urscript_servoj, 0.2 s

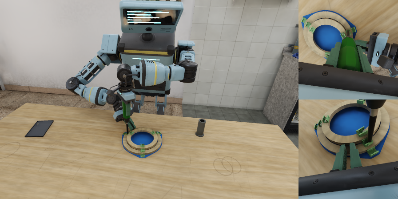R joints 68 43 -75 122 -164 40 40, 457 -34 27, 53 65 -54, 77 -64 -1, 10. L joints 120 2 -88 78 91 -93 22, 507 -52 165, -1 1 -100, -80 -60 0, 33. Torso joints 385. Base. Camera 1271 146 656, -88 -9 -47, -12 99 2
servoj([1.1889, 0.7578, -1.3174, 2.1352, -2.8589, 0.6938, 0.6912]) # right
rq_move(233) # right
servoj([2.0864, 0.0405, -1.5373, 1.3551, 1.5840, -1.6160, 0.3876]) # left
rq_move(177) # left
set_torso([0.385])
set_base([0.000, 0.000, 0.0000])

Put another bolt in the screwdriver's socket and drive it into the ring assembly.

servoj([1.1911, 0.7565, -1.3202, 2.1317, -2.8535, 0.6966, 0.6898]) # right
rq_move(232) # right
servoj([2.0797, 0.0472, -1.5374, 1.3607, 1.5825, -1.6111, 0.3864]) # left
rq_move(254) # left
